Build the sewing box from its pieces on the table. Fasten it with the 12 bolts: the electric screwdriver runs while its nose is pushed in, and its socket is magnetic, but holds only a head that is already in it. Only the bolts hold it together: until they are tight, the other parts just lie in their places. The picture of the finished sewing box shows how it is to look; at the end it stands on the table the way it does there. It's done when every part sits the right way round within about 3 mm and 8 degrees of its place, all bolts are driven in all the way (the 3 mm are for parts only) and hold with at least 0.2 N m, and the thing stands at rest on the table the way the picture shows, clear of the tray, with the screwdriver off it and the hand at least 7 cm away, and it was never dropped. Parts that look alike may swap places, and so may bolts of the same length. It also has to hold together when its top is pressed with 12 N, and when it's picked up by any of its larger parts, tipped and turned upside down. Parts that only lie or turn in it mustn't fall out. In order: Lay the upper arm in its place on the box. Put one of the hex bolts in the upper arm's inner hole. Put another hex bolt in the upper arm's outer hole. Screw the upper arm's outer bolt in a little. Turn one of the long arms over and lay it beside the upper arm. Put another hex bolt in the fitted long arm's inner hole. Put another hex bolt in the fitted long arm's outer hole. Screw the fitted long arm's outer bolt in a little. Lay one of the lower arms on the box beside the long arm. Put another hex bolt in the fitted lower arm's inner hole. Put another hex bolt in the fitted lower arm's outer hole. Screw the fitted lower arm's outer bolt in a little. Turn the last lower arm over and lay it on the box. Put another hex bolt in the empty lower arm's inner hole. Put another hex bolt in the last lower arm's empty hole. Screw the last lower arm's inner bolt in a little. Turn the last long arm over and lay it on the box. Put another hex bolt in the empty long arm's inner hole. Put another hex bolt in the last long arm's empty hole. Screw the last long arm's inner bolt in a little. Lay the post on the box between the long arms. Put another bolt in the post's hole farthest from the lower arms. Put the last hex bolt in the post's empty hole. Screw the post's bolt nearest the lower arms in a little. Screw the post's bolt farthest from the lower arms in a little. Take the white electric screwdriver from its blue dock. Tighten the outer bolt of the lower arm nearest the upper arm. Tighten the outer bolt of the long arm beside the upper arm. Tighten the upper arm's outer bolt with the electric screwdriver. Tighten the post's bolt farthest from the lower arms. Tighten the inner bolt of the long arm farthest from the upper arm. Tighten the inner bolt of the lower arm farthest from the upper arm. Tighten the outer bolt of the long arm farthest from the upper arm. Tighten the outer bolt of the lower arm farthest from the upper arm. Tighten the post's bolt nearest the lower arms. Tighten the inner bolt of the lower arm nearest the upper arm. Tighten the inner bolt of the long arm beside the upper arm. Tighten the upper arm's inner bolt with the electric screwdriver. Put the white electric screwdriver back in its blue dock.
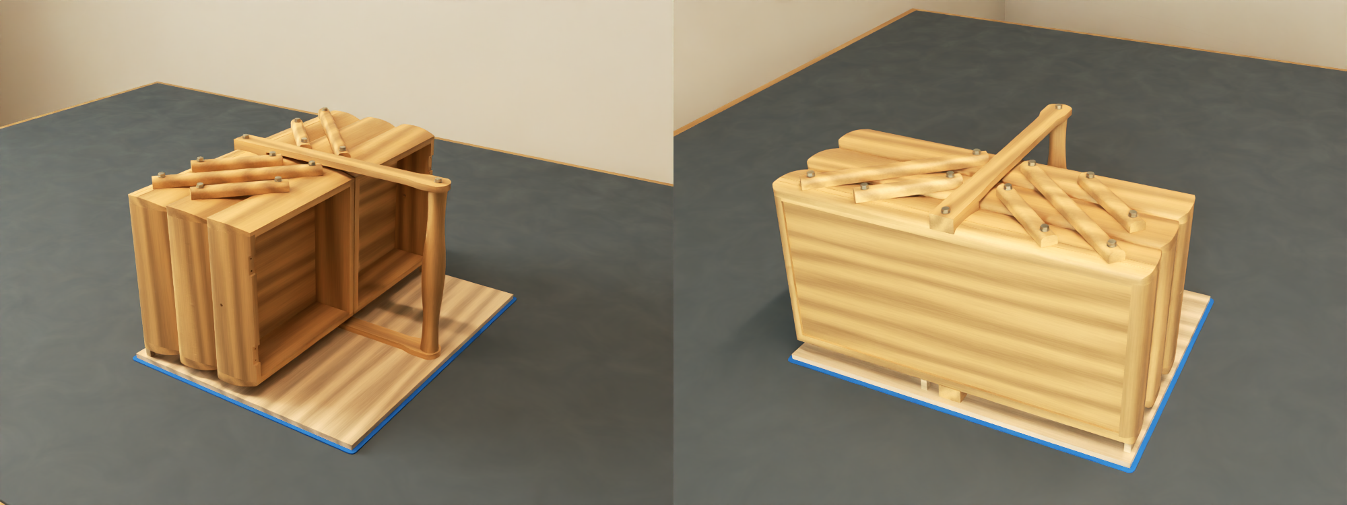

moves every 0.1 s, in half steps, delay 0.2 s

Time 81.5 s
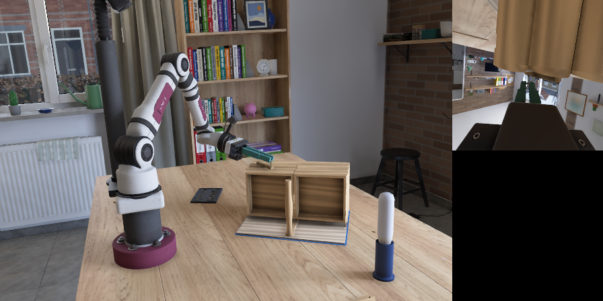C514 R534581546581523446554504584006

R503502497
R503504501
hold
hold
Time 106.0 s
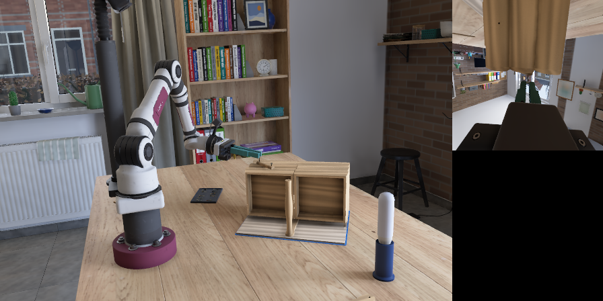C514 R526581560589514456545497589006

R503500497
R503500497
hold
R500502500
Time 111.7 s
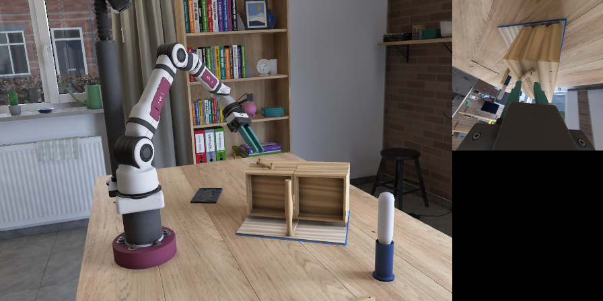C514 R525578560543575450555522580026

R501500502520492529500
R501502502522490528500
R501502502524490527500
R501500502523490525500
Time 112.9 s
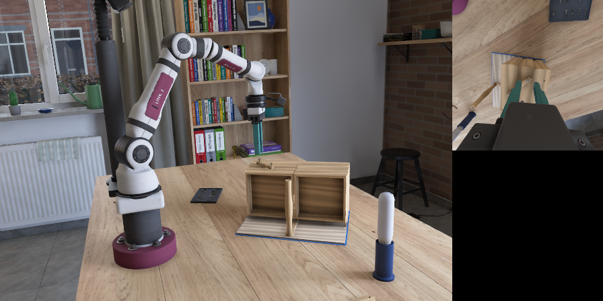C514 R525579561501600498527502596026

R499504498503466501500
R499500498500472500500
R500500500
R500500500500498500500
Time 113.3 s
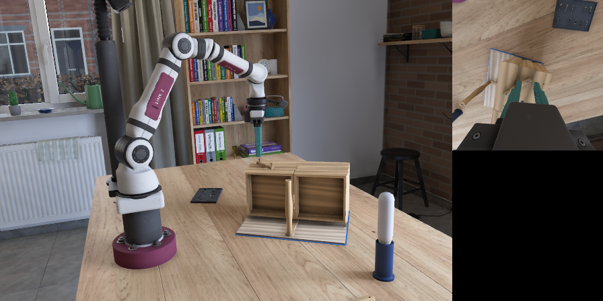C514 R525581560500600501511499599026

hold
hold
hold
hold
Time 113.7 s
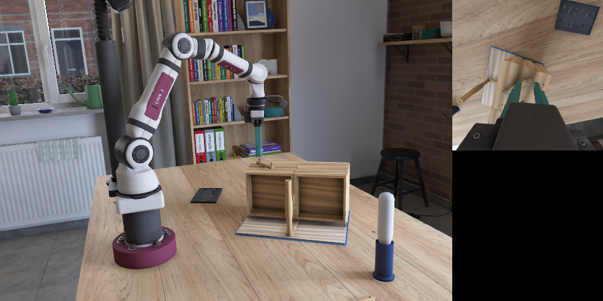C514 R525581560500600500509500600026

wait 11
R501504502500500500489
R501514502500498500500
R503518501
R502516499500498500500
R502512499
R500508500
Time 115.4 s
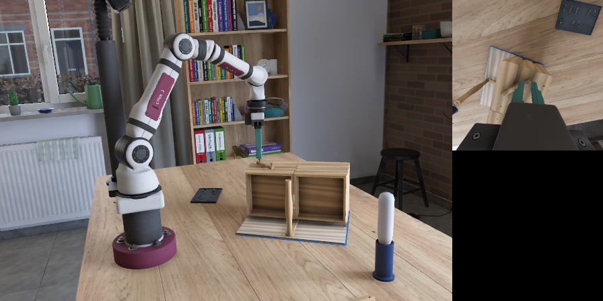C514 R525583561500600500508500600015

R500504500
hold
hold
R500500500500498500492
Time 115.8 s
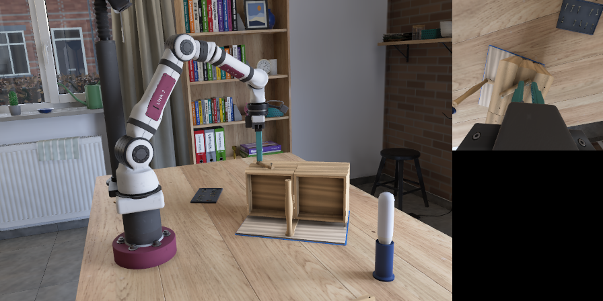C514 R525585561500600500508500600015

hold
R500500500500500500500
R500500500500502500497
R500502500500500500500
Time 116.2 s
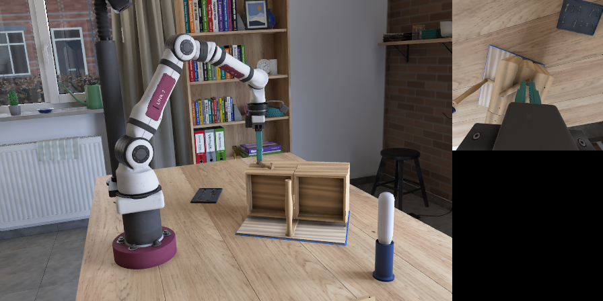C514 R525585561500600500507500600006

R498504501
R497506499
R496506500
R495506498500524500500
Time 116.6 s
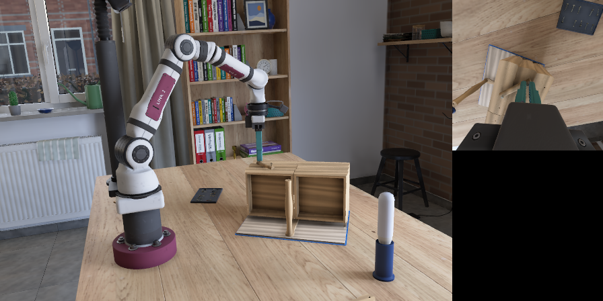C514 R525585561500600500507500600006

R495506498501566502500
R496506500499598503500
R496506500499610503500
R498506501501612502500
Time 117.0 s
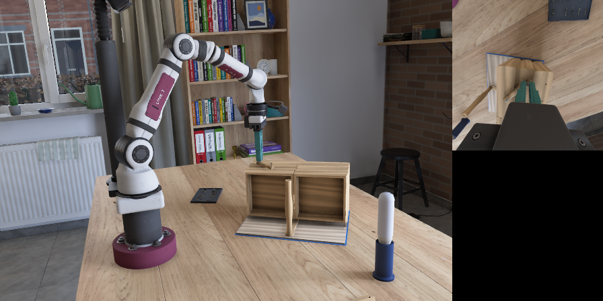C514 R525585560501600501528499596006

R498506501501612502500
R498506501501612502500
R501506502501612502500
R501506502501612502500
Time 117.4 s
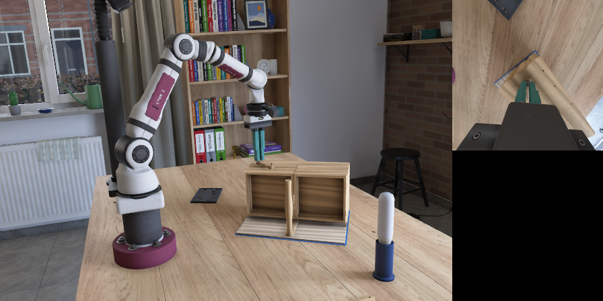C514 R525585561501600500593499538006

R499506503501610502500
R499506503501610502500
R499506503501612502500
R499506503500612500500
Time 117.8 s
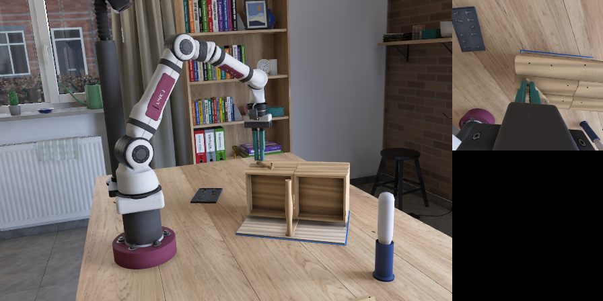C514 R525585561500600499591499459006

R499506503500612500500
R500506500502610499500
R500504500502612499500
R501504502500612500500
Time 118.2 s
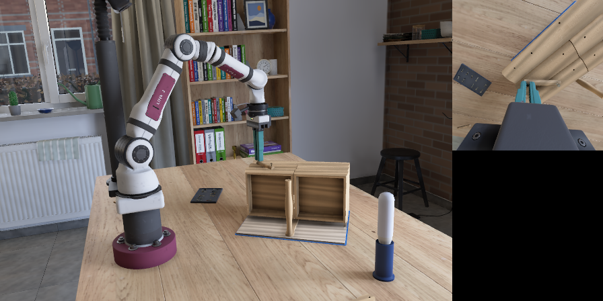C514 R525585561500600499534499406006

R501504502501612502500
R500504500500612500500
R500504500500612500500
R500504500500612500500
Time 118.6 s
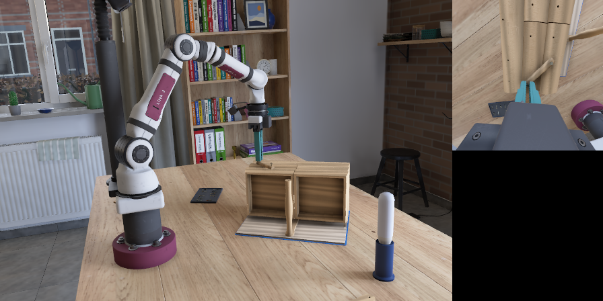C514 R526585561499600499455499411006

R499504498500610500500
R499504498500610500500
R499504498500612500500
R500504500501612502500
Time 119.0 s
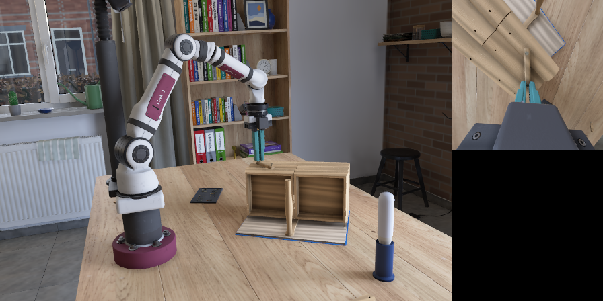C514 R526585561499600500405499470006

R499502498501612502500
R499502498498612501500
R497502499498612501500
R497502499500588500506
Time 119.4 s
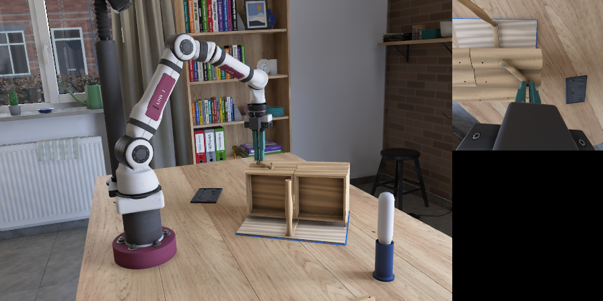C514 R526585561499600501413499549006

R497502499500544500500
hold
hold
R500498500500500500500
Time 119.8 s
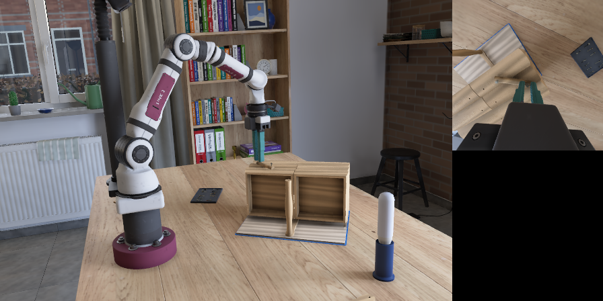C514 R525586560500600501446499584012

R500496500500502500500
R500496500500478500500
R501498502500436500500
R501498502500404500500
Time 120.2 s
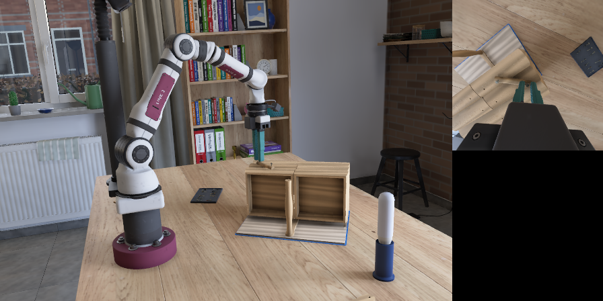C514 R525585560500600501446499584012

R500500500500394500500
R500500500500392500500
R500502500500392500500
R498502501500394500500
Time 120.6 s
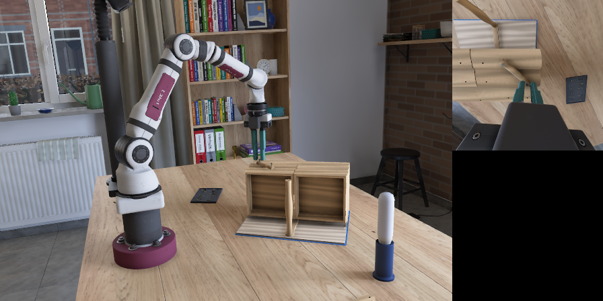C514 R526585561499600500405499531012

R497500499500394500500
R500500500500394500500
R500500500500392500500
R500500500500392500500
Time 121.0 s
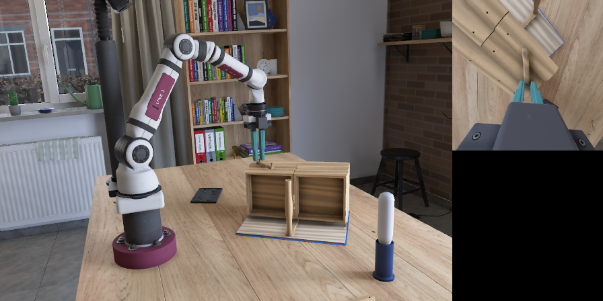C514 R526585561499600500411499455012

R500500500500392500500
R500500500500394500500
R500500500500394500500
R500500500500394500500
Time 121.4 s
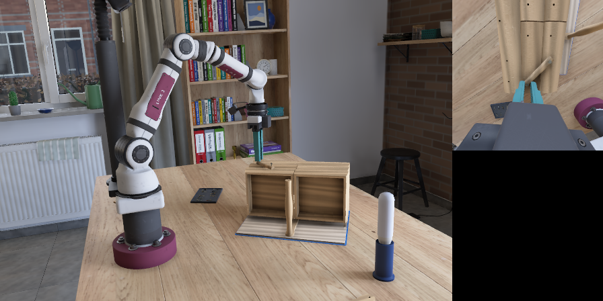C514 R525585561500600500460499408012

R500500500498392501500
R500500500498416501500
R500500500500458500500
hold
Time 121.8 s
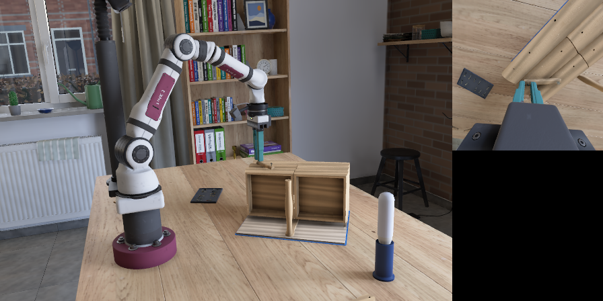C514 R525585561499600499544499410012

hold
R500500500500500500495
hold
hold
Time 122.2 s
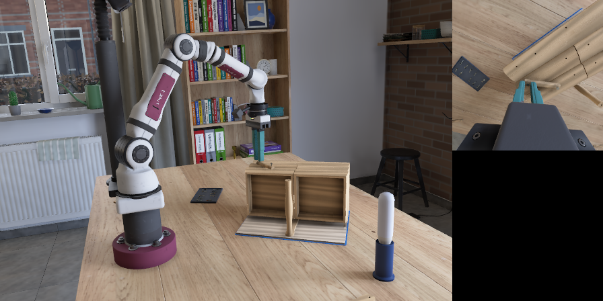C514 R525585561500600499553499415012

hold
R500500500500500500497
hold
hold
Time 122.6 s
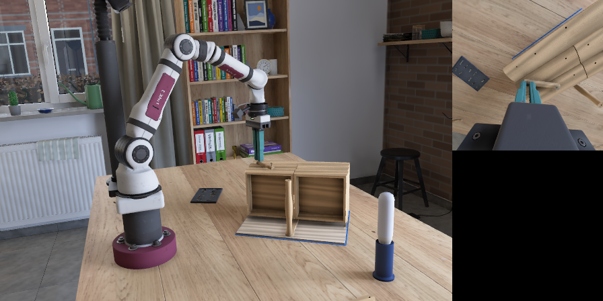C514 R525585561500600499553499415006

R500504500
R500504500500522500500
R500504500500562500500
R500504500500592500500
R500504500500602500500
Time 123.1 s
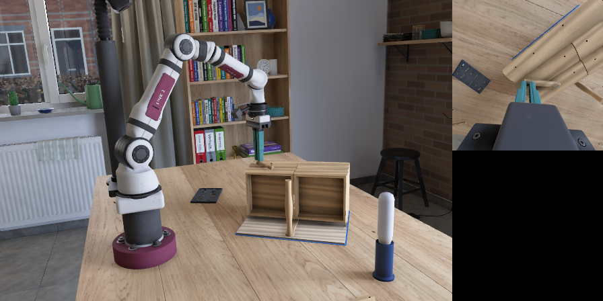C514 R525585561500600499543499410006

R500506500500604500500
R500506500500604500500
R500506500501604502500
R500506500501604502500
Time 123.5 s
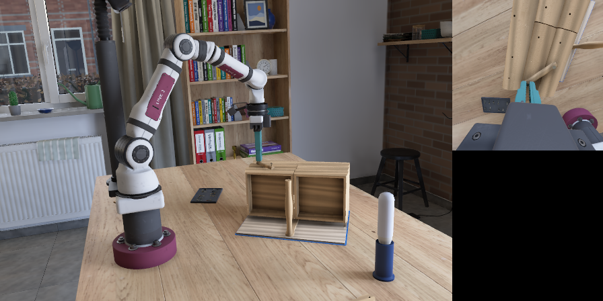C514 R526585561500600499471499404006

R500506500498580501500
R500506500498540501500
R500506500500512500500
hold
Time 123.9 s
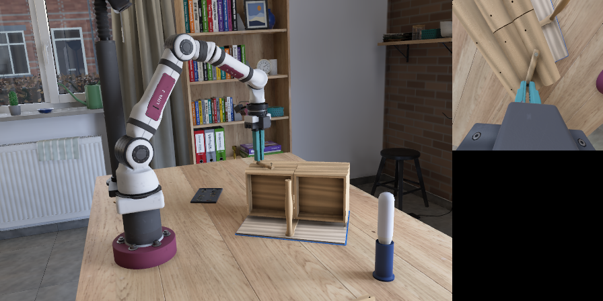C514 R526585561499600499421499439006

hold
hold
hold
hold
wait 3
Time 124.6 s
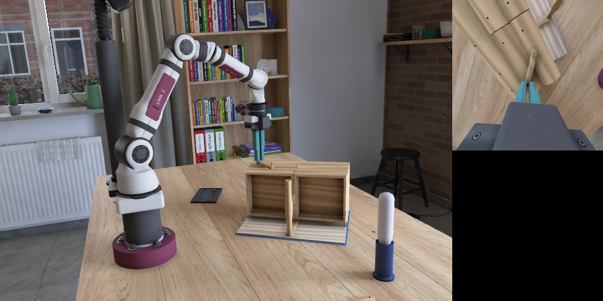C514 R526585561499600499419499441006

hold
hold
hold
hold
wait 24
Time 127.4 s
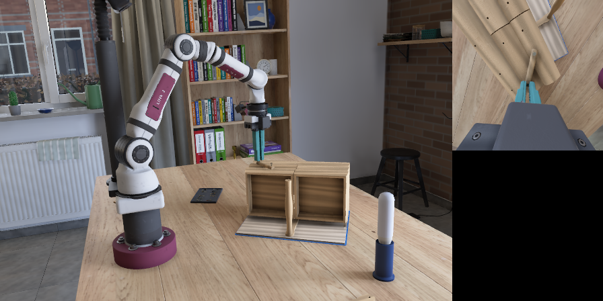C514 R526585561499600499419499441006

hold
hold
hold
hold
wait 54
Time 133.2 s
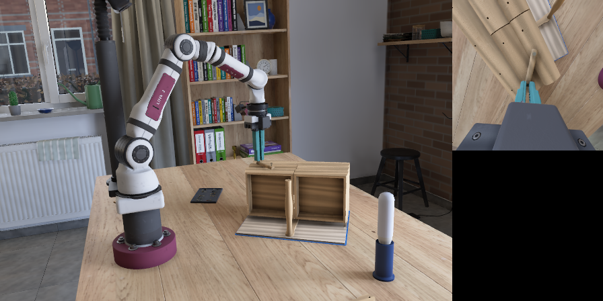C514 R526585561499600499419499441006

hold
hold
hold
hold
hold
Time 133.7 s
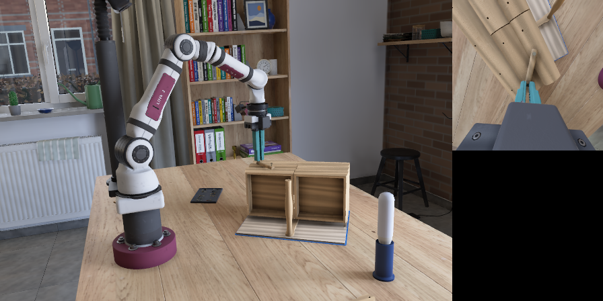C514 R526585561499600499419499441006

R500506500500500500508
hold
R497506499
R499496498
R500486500502502499500
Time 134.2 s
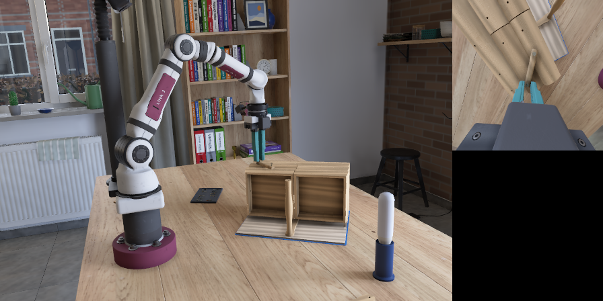C514 R526586561499600499419499441014

R494482511
R482480526
R467482547504492500500
R448488563510486503500
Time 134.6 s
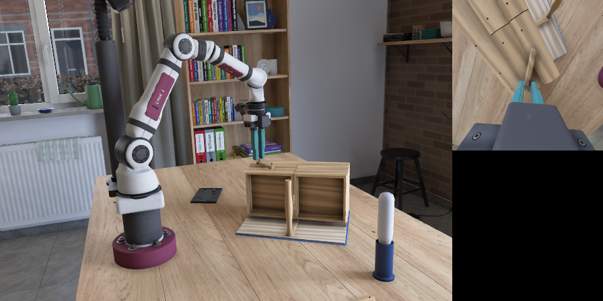C514 R525584562499600500419499442014

R434496573511482506500
R429502577511480506495
R425504579511480506500
R420504576511480506500
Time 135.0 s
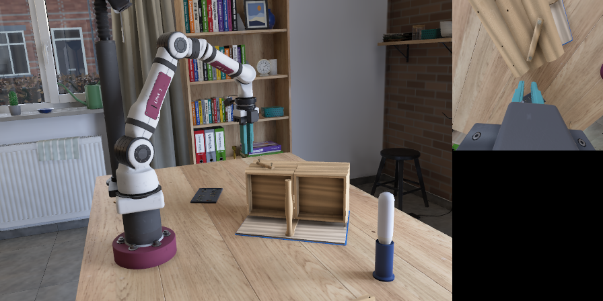C514 R517581572498600504423501436014

R415504574510480509505
R414502572510480509500
R411502569510480509500
R409502564510480509500
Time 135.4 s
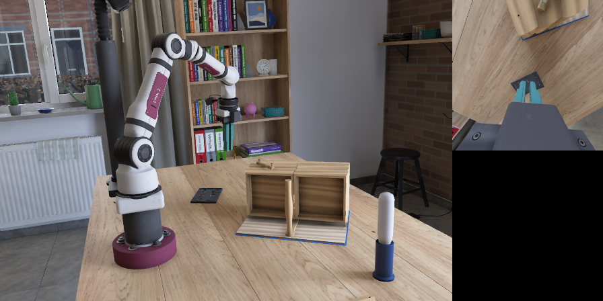C514 R499582590493599510434503425008

R407506558510480509500
R407508554507480508500
R407512554507480508500
R405512552508480510500
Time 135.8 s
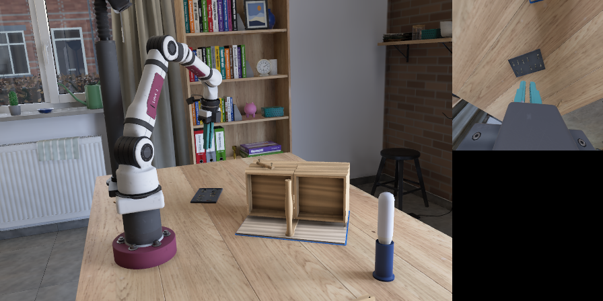C514 R480583604486598514445504416008

R402512551508482510500
R401512549506482510500
R402516547506482510500
R403520544506482510500
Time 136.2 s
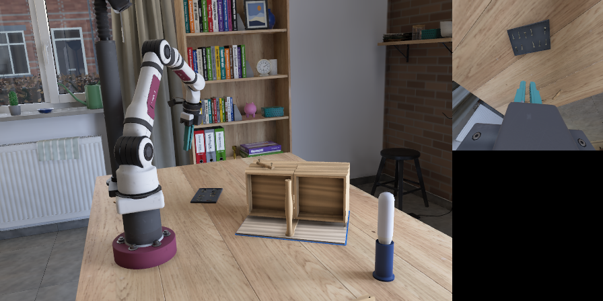C514 R460585615479596516457506410008

R402520540506484510500
R399520539506484510500
R400524535506484510500
R400530530504484511500
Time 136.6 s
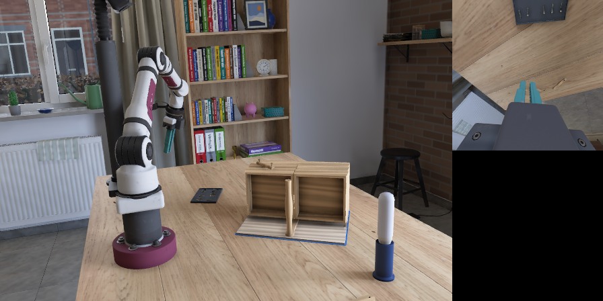C514 R439589624471594516469506405008

R399534527504486511500
R397536527504488511500
R397540523503488512500
R401544517501490513500
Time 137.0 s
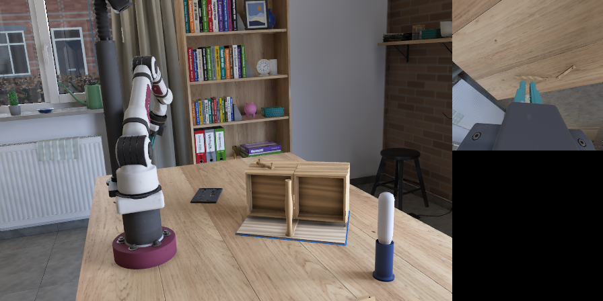C514 R418595631463592514479506402008

R409554510501492513500
R417564507498494511500
R439570504497498510500
R464572501495502509500
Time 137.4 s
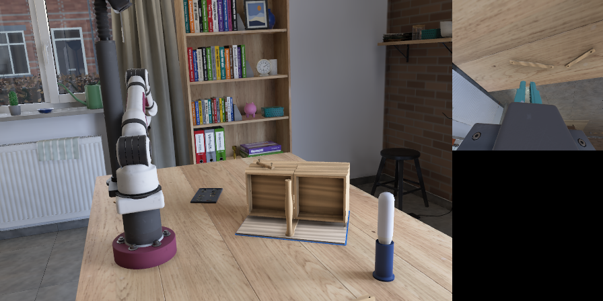C514 R397604634455589511486505401008

R485560500496504506500
R496546500497502503500
R500528500498502501500
hold
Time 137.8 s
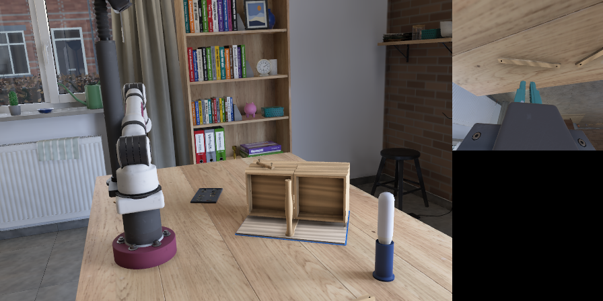C514 R388618635451587507486501401008

hold
hold
hold
hold
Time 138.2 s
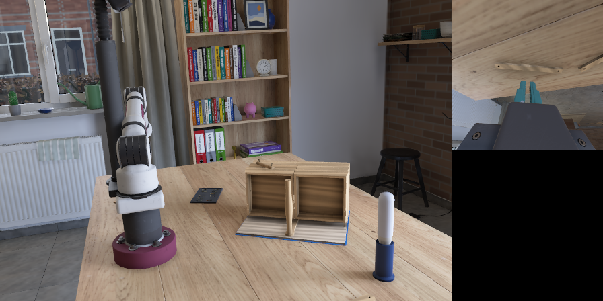C514 R388622635450587507485500401008

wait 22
R500506500500500500540
R498522501500498500540
R496532501500498500540
R496530501500498500535
R496522501
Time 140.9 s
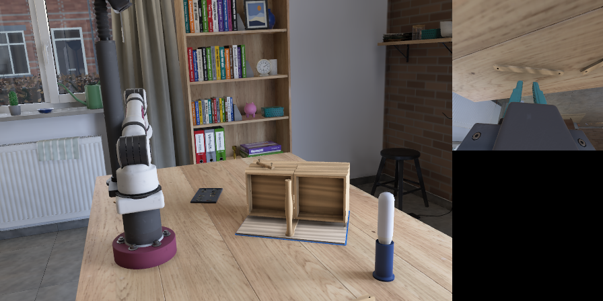C514 R388625635450587507486500401028

R498516501
R499510498
hold
hold
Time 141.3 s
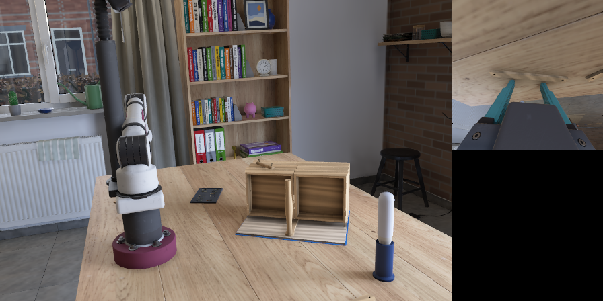C514 R388629635450587506487499401056

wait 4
R503500501
R504500500
R510502498
R516500496
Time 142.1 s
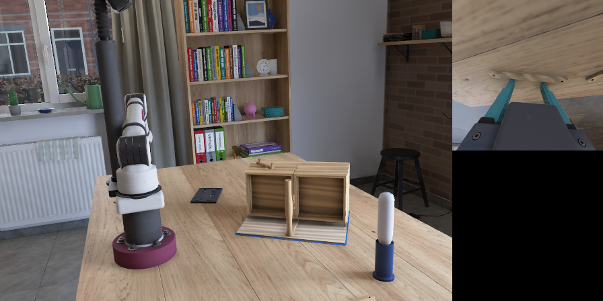C514 R388629635450587506487500401056

R522500496
R528500495
R535502497
R537502496
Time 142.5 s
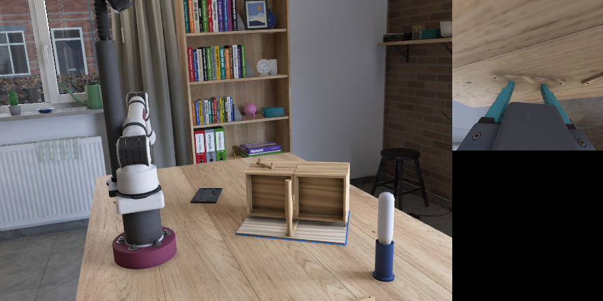C514 R391629634450587506487500401056

R535500495
R531498497
R531498497
R533500496
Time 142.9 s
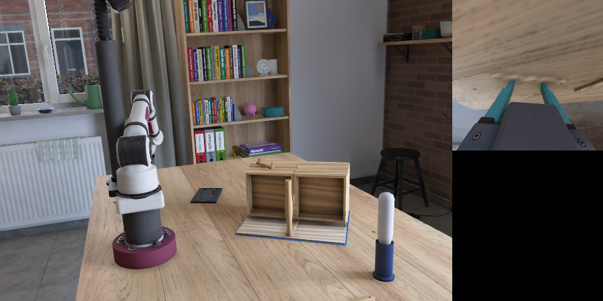C514 R399629633450586506487500401056

R532500494
R531500497
R529500497
R528500495
